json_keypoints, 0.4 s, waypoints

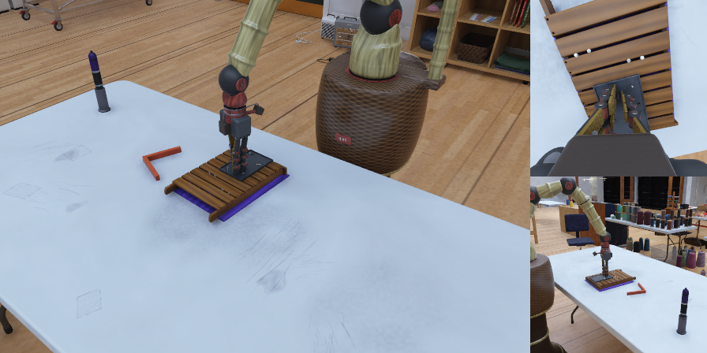R 551 -177 60, 0 0 -100, -29 -96 0, 11. Base. Camera 1427 565 828, -66 -48 -58, -59 81 0
{"arm": {"points": [550.8, -177.1, 180.3, 555.6, -162.5, 60.2, 546.7, -192.3, 60.3]}, "base": [0.0, 0.0, 0.000]}

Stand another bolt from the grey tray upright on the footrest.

{"arm": {"points": [551.1, -176.8, 180.4, 555.4, -164.1, 60.4, 547.6, -190.1, 60.4]}, "base": [0.0, 0.2, 0.000]}
